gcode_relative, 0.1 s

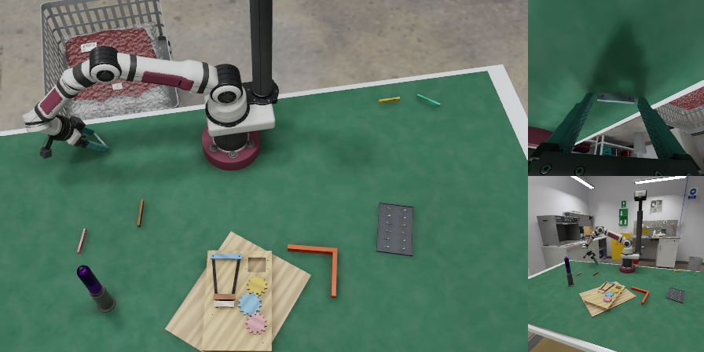R -72 -388 23, -27 43 -86, -85 -53 0, 70. Camera 978 -49 1504, -50 7 -87, 16 99 -1

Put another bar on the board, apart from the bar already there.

G91 G1 X0.0 Y0.0 Z-2.2
